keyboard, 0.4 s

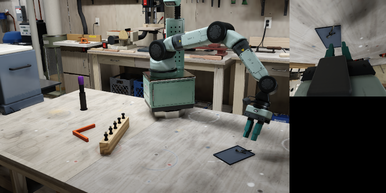R 423 541 1088, -35 90 -24, 58 0 -82, 27. Camera 627, -1 31 95, 100 3 0

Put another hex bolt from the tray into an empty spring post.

> a8 r4 s1 i2 q16 l2
